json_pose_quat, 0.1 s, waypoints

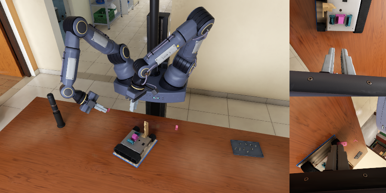R 375 -191 144, -27 68 -68, -71 34 62, 1. L 414 -8 231, 11 -20 -97, 93 -31 17, 13. Base. Camera 1143 244 915, -76 -20 -62, -24 97 -1
{"right": {"position": [0.375, -0.191, 0.144], "rotation": [0.035, -0.416, 0.817, 0.398], "gripper": 0.001}, "left": {"position": [0.414, -0.008, 0.231], "rotation": [0.113, 0.811, 0.575, -0.013], "gripper": 0.013}, "base": [0.000, 0.000, 0.000]}

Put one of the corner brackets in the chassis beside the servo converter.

{"right": {"position": [0.386, -0.162, 0.158], "rotation": [0.009, -0.376, 0.816, 0.439], "gripper": 0.000}, "left": {"position": [0.410, -0.009, 0.244], "rotation": [0.143, 0.855, 0.498, 0.008]}}
